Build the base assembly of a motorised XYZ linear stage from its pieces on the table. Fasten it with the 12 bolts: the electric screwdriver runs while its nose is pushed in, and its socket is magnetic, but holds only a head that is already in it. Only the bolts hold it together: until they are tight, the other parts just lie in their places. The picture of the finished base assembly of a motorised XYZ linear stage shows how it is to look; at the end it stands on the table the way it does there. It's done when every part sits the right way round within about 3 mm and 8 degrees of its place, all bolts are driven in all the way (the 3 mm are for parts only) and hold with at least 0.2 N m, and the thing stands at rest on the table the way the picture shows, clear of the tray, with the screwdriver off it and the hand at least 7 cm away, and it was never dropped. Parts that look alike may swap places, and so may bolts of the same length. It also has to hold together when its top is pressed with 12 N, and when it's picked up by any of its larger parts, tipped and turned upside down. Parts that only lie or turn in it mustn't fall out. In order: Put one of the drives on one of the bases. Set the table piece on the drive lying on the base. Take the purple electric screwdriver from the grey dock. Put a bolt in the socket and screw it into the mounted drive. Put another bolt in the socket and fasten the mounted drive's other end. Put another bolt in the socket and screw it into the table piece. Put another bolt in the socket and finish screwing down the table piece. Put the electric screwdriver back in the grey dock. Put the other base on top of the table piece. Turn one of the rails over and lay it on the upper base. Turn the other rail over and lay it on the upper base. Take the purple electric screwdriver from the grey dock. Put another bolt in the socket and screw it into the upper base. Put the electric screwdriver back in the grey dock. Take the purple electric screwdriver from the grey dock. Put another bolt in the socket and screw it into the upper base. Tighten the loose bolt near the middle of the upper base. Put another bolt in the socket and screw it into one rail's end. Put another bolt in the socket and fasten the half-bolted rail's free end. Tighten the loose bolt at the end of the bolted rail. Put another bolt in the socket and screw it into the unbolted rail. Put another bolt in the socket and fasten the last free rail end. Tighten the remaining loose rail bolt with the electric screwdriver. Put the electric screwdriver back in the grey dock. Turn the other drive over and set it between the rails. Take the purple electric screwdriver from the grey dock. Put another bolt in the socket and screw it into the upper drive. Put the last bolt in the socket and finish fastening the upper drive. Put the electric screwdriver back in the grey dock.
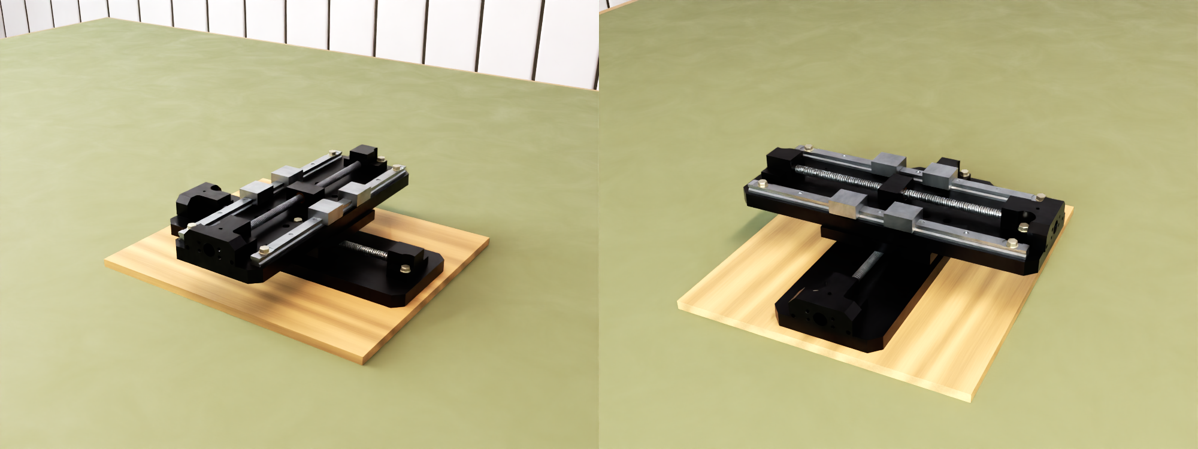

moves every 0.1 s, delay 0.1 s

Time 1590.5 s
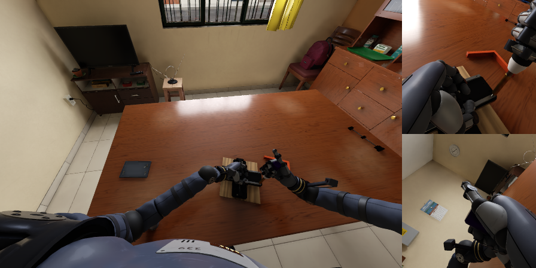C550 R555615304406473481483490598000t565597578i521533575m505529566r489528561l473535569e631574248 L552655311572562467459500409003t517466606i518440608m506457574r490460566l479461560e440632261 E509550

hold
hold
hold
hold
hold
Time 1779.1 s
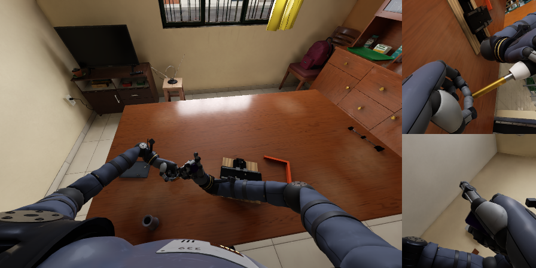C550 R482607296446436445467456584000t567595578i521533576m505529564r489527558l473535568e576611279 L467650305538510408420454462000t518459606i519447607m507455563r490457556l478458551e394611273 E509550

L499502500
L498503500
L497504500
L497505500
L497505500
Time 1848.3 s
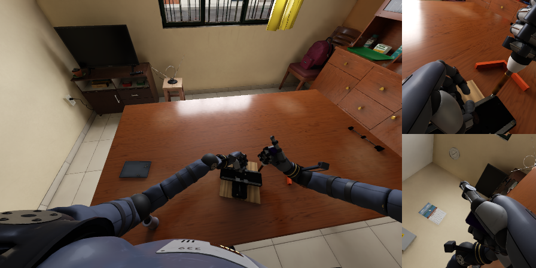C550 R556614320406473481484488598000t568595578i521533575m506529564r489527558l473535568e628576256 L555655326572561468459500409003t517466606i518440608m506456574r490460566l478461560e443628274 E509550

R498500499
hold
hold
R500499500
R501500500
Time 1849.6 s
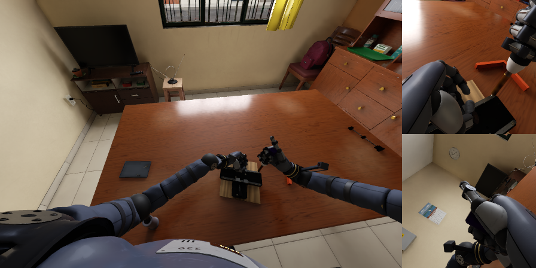C550 R556615320406473481484488598000t568595578i521533575m506529564r489527558l473535568e627577256 L555655326572561468459500409003t517466606i518440608m506456574r490460566l478461560e443628274 E509550

R500501500
hold
R499501499
hold
R500500500
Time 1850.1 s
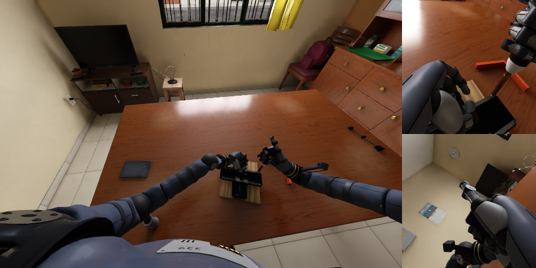C550 R556615320406473481484488598000t568595578i521533575m506529564r489527558l473535568e627577257 L555655326572561468459500409003t517466606i518440608m506456574r490460566l478461560e443628274 E509550

hold
hold
hold
hold
hold
hold
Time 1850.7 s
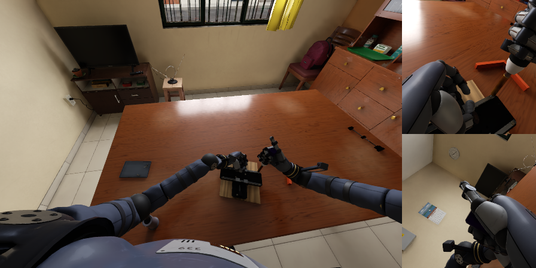C550 R556615320406473481484488598000t568595578i521533575m506529564r489527558l473535568e627577257 L555655326572561468459500409003t517466606i518440608m506456574r490460566l478461560e443628274 E509550

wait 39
R500499499
R501499498
R501499498
R501498498
hold
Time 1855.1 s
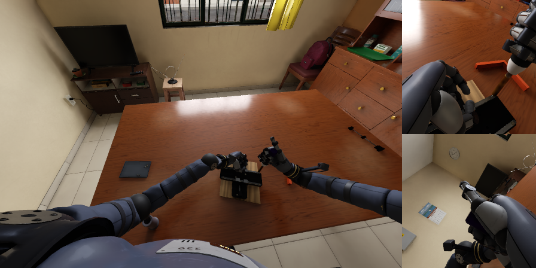C550 R557615319406473481484488598000t568595578i521533575m505529564r489527558l473535568e627577256 L555655326572561468459500409003t517466606i518440608m506456574r490460566l478461560e443628274 E509550

R500499499
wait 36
R500500500
R500501500
R499502500
hold
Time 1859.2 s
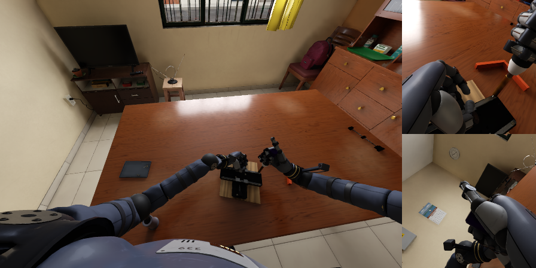C550 R557615319406473481484488598000t568595578i521533575m505529564r489527558l473535568e627577256 L555655326572561468459500409003t517466606i518440608m506456574r490460566l478461560e443628274 E509550

R499501500
hold
R499501499
hold
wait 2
R500501500
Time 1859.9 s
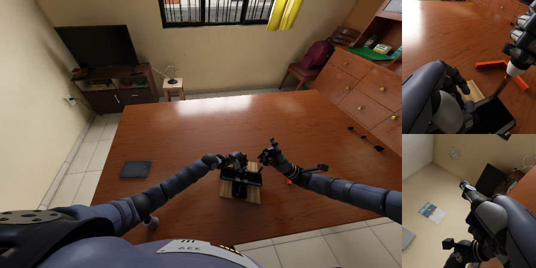C550 R557616319405474481484488598000t568595578i521533575m506529564r489527558l473535568e627577256 L555655326572561468459500409003t517466606i518440608m506456574r490460566l478461560e443628274 E509550

hold
hold
hold
hold
hold
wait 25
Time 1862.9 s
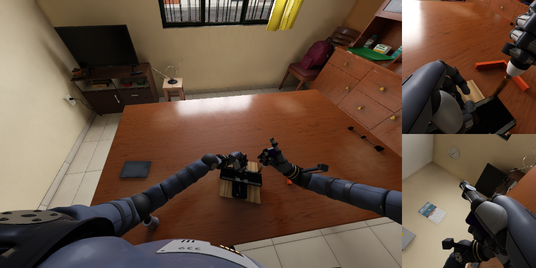C550 R557616319405474481483488598000t568595578i521533575m506529564r489527558l473535568e627577256 L555655326572561468459500409003t517466606i518440608m506456574r490460566l478461560e443628274 E509550

hold
hold
hold
hold
hold
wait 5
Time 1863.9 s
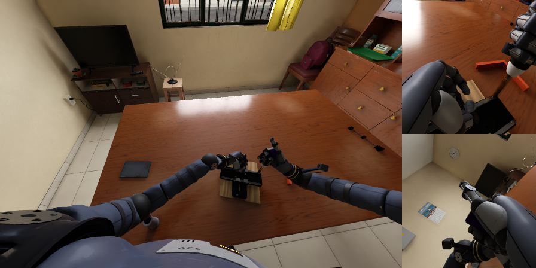C550 R557616319405474481483488598000t568595578i521533575m506529564r489527558l473535568e627577256 L555655326572561468459500409003t517466606i518440608m506456574r490460566l478461560e443628274 E509550

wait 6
R501501500
hold
R501501501
R502501501
hold
R502501500
R502501500
hold
R502501500
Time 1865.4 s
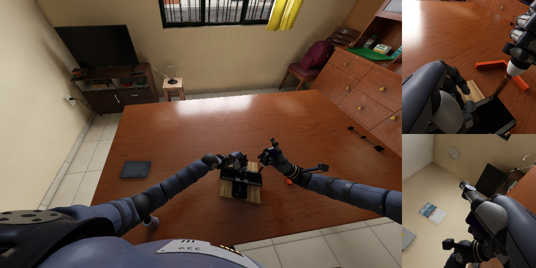C550 R557616319406473481483488598000t568595578i521533575m506529564r489527558l473535568e627577256 L555655326572561468459500409003t517466606i518440608m506456574r490460566l478461560e444628274 E509550

hold
hold
hold
hold
hold
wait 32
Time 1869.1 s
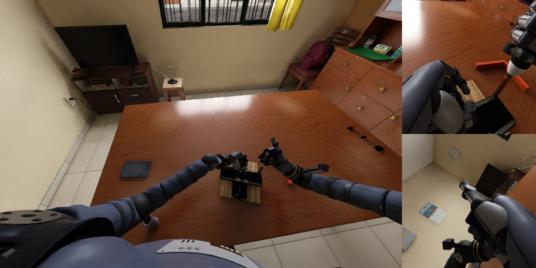C550 R557616319406473481483488598000t568595578i521533575m506529564r489527558l473535568e627577256 L555655326572561468459500409003t517466606i518440608m506456574r490460566l478461560e444628274 E509550

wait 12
R499501500
R497501500
hold
R499500501
R499500501
hold
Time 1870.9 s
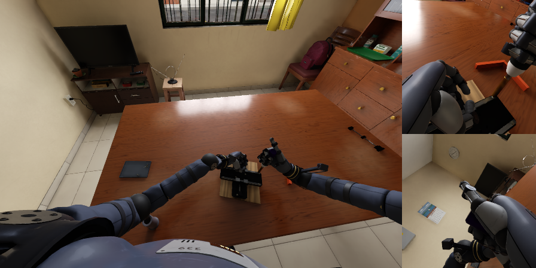C550 R556616319405474481483488598000t568595578i521533575m506529564r489527558l473535568e627577256 L555655326572561468459500409003t517466606i518440608m506456574r490460566l478461560e443628274 E509550

R501501501
R503500500
R503501500
R503501500
R502501501
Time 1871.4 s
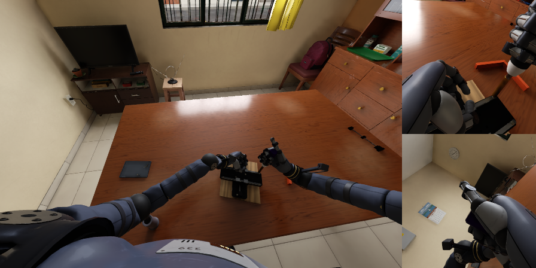C550 R557616319406473481483488598000t568595578i521533575m506529564r489527558l473535568e627577256 L555655326572561468459500409003t517466606i518440608m506456574r490460566l478461560e443628274 E509550

hold
R500501501
R499501501
R498501502
hold
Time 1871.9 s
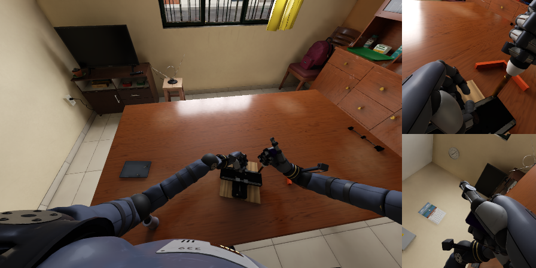C550 R557616319406473481483488598000t568595578i521533575m506529564r489527558l473535568e627577256 L555655326572561468459500409003t517466606i518440608m506456574r490460566l478461560e443628274 E509550

hold
hold
R501500501
hold
hold
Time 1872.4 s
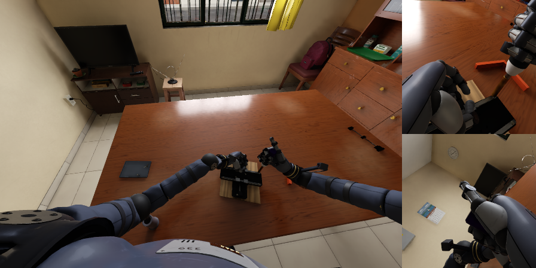C550 R557616320405474481484489598000t568595578i521533575m506529564r489527558l473535568e627577257 L555655326572561468459500409003t517466606i518440608m506456574r490460566l478461560e443628274 E509550

R501501501
hold
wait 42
R500501500
R500501499
R500501498
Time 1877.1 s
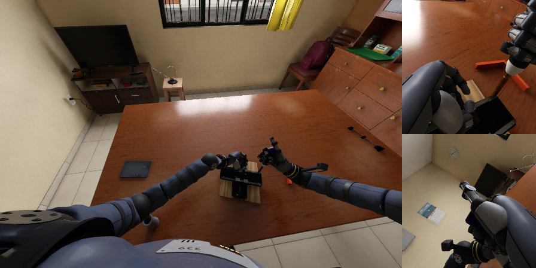C550 R557616320405473481484489598000t568595578i521533575m506529564r489526558l473535568e627577257 L555655326572561468459500409003t517466606i518440608m506456574r490460566l478461560e443628274 E509550

R499501499
R498501499
hold
R500501499
R502501498
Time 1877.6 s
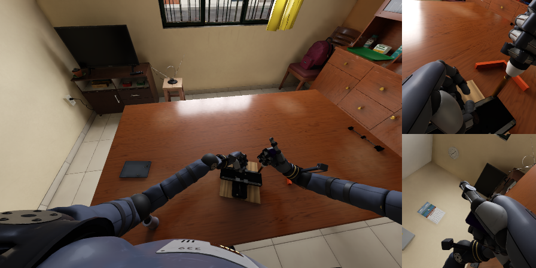C550 R556616319405474481484488598000t568595578i521533575m506529564r489526558l473535568e627577256 L555655326572561468459500409003t517466606i518440608m506456574r490460566l478461560e443628274 E509550

R503501498
R503501498
R503501499
hold
R500501499
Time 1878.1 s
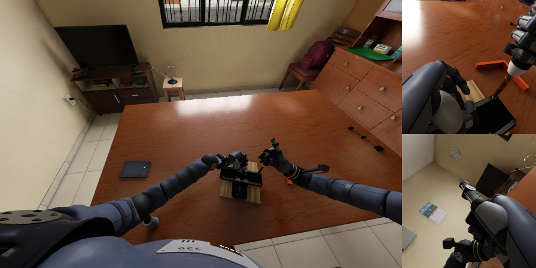C550 R557616318406473480483487598000t568595578i521533575m506529564r489527558l473535568e627577256 L555655326572561468459500409003t517466606i518440608m506456574r490460566l478461560e443628274 E509550

R499501499
R498501500
R498501500
hold
hold
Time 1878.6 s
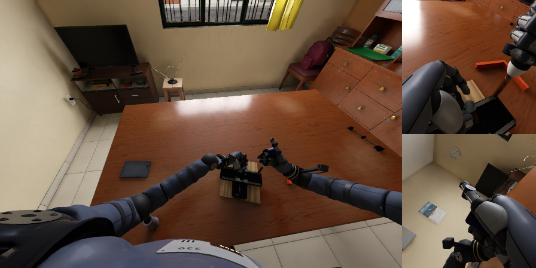C550 R557616318405474480483487598000t568595578i521533575m506529564r489527558l473535568e627578256 L555655326572561468459500409003t517466606i518440608m506456574r490460566l478461560e443628274 E509550

R500501499
R501501498
hold
hold
hold
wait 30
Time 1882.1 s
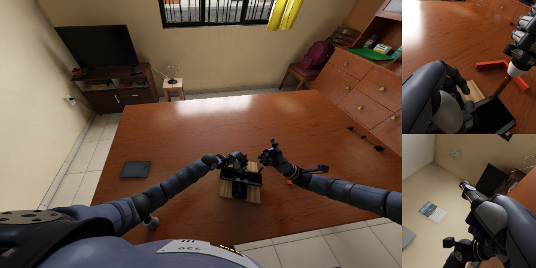C550 R557616318405474480483487598000t568595578i521533575m506529564r489527558l473535568e628577256 L555655326572561468459500409003t517466606i518440608m506456574r490460566l478461560e443628274 E509550

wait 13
R501501500
R502500501
R502501502
R503501502
hold
hold
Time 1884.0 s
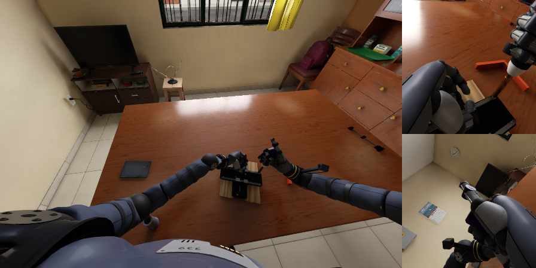C550 R557616319406473480483488598000t568595578i521533575m506529564r489527558l473535568e627578256 L555655326572561468459500409003t517466606i518440608m506456574r490460566l478461560e443628274 E509550

R501501501
R500501501e499498504
R498501501
R497501501
hold
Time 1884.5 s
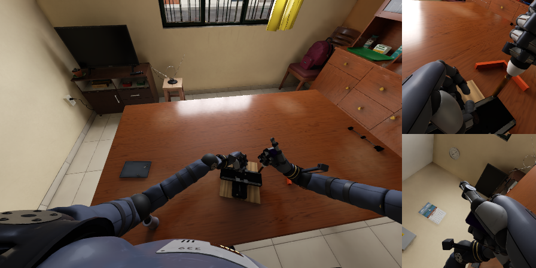C550 R557616319406473481483488598000t568595578i521533575m506529564r489527558l473535568e627577257 L555655326572561468459500409003t517466606i518440608m506456574r490460566l478461560e443628274 E509550

R500501501
R501501501
R502501501
R503501501
R503501500
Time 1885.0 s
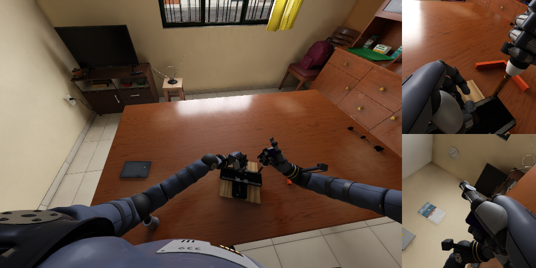C550 R557616319405473481484489598000t568595578i521533575m506529564r489526558l473535568e627577257 L555655326572561468459500409003t517466606i518440608m506456574r490460566l478461560e444628274 E509550

R503501500
hold
R501501501
R500502501
R500502501
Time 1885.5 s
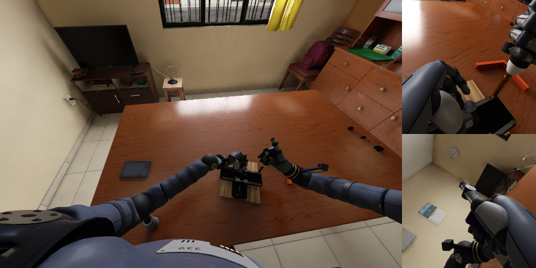C550 R557616319406473481484488598000t568595578i521533575m506529564r489526558l473535568e627577257 L555655326572561468459500409003t517466606i518440608m506456574r490460566l478461560e443628274 E509550

hold
hold
hold
hold
hold
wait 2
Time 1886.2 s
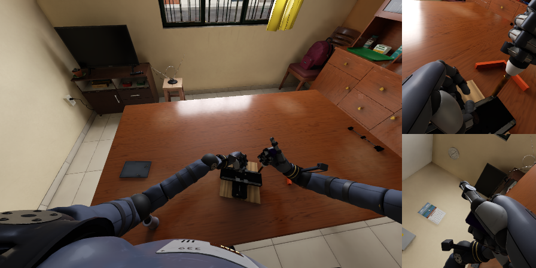C550 R557616320406473481484489598000t568595578i521533575m506529564r489526558l473535568e627577257 L555655326572561468459500409003t517466606i518440608m506456574r490460566l478461560e444628274 E509550

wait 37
R501501500
R501501499
R502501498
R503501498
R503501498
R502501498
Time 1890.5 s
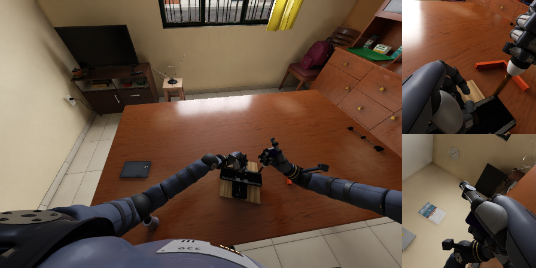C550 R557616319406473481484488598000t568595578i521533575m506529564r489527558l473535568e627577257 L555655326572561468459500409003t517466606i518440608m506456574r490460566l478461560e444628274 E509550

hold
R499501499
R498501500
R497501500
hold
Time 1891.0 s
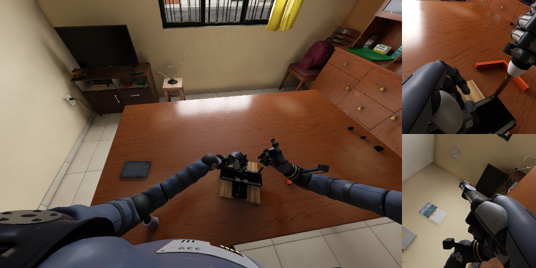C550 R557616319406473481483488598000t568595578i521533575m506529564r489527558l473535568e627577257 L555655326572561468459500409003t517466606i518440608m506456574r490460566l478461560e443628274 E509550

hold
hold
R501501499
R502501498
R503501498
R503501499
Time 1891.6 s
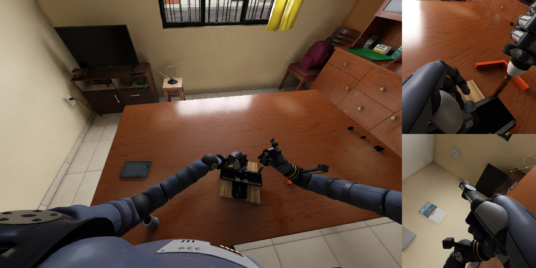C550 R557616318406474480483487598000t568595578i521533575m506529564r489527558l473535569e627577256 L555655326572561468459500409003t517466606i518440608m506456574r490460566l478461560e443628274 E509550

hold
hold
R500501499
hold
hold
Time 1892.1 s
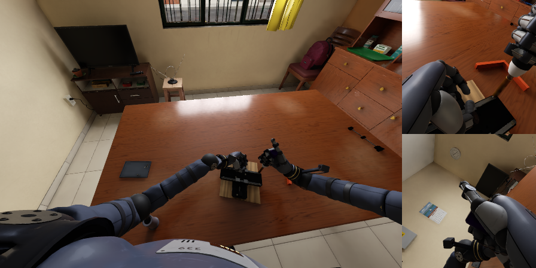C550 R557616318406473480483487598000t568595578i521533575m506529564r489527558l473535569e627577256 L555655326572561468459500409003t517466606i518440608m506456574r490460566l478461560e443628274 E509550

R500501500
hold
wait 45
R501501501
R501501502
R500501502
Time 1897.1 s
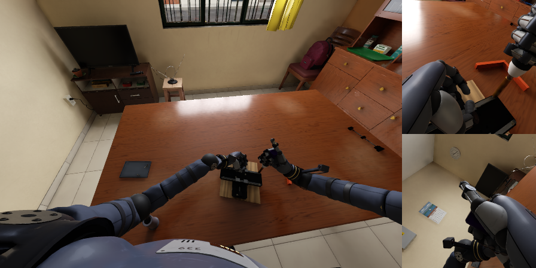C550 R557616318406474480483487598000t568595578i521533575m506529564r489527558l473535569e627577256 L555655326572561468459500409003t517466606i518440608m506456574r490460566l478461560e443628274 E509550

hold
R500501501
hold
R501501501
R503501501
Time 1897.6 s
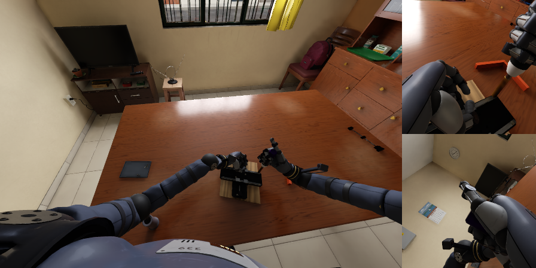C550 R557616319406474481483488598000t568595578i521533575m506529564r489527558l473535569e627577257 L555655326572561468459500409003t517466606i518440608m506456574r490460566l478461560e443628274 E509550

R504501501
R504501500
hold
hold
R501502501
R499502501
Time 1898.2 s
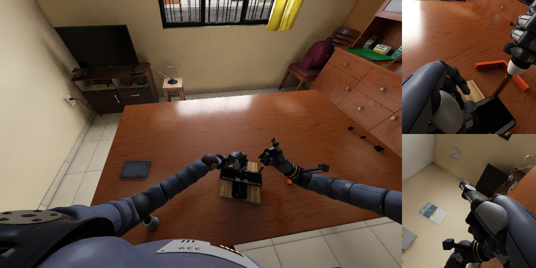C550 R558616319406473481483488598000t568595578i521533575m506529564r489527558l473535569e627577257 L555655326572561468459500409003t517466606i518440608m506456574r490460566l478461560e444628274 E509550

R498501502
R499501502
R500501502
hold
R501501501
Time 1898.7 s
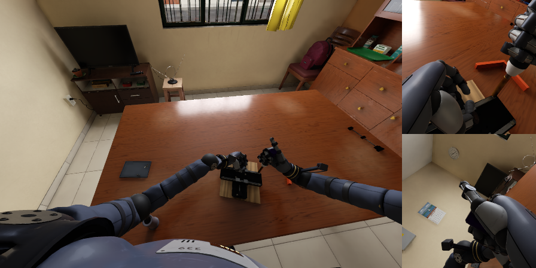C550 R557616319406473481483489598000t568595578i521533575m506529564r489526558l473535569e627577257 L555655326572561468459500409003t517466606i518440608m506456574r490460566l478461560e443628274 E509550

R502500501
hold
R502501501
L500500500
hold
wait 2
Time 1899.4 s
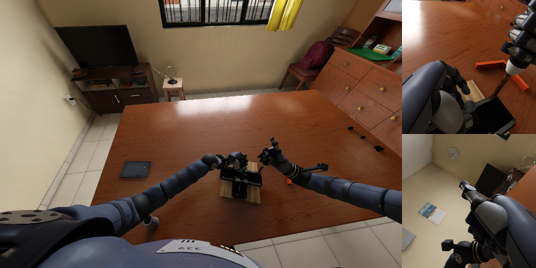C550 R557616320406473481484489598000t568595578i521533575m506529564r489527558l473535569e627577257 L555655326572561468459500409003t517466606i518440608m506456574r490460566l478461560e443628274 E509550

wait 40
R501501500
R501501499
R500501499
R500501499
R500501499
R500501499
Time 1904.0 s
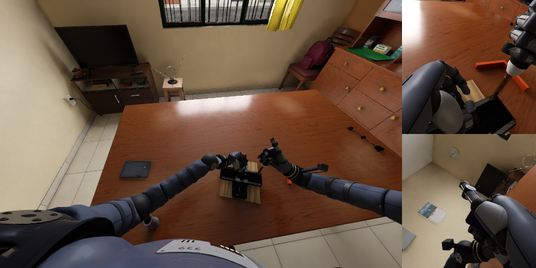C550 R557616319406473481484488598000t568595578i521533575m506529564r489527558l473535569e627577257 L555655326572561468459500409003t517466606i518440608m506456574r490460566l478461560e443628274 E509550

hold
R502500499
R503500499
R503500499
R502501499
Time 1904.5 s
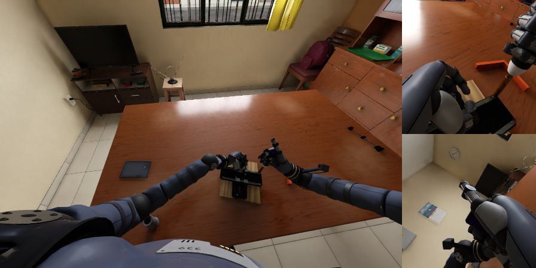C550 R557616318406473481483488598000t568595578i521533575m506529564r489527558l473535569e627577256 L555655326572561468459500409003t517466606i518440608m506456574r490460566l478461560e443628274 E509550

hold
R500501499
R499501500
R498501500
R498501500
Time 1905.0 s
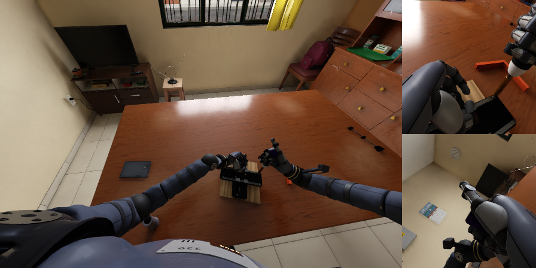C550 R557616318406473480483487598000t568595578i521533575m506529564r489527558l473535569e627577256 L555655326572561468459500409003t517466606i518440608m506456574r490460566l478461560e443628274 E509550

hold
hold
R501501499
hold
R502501499
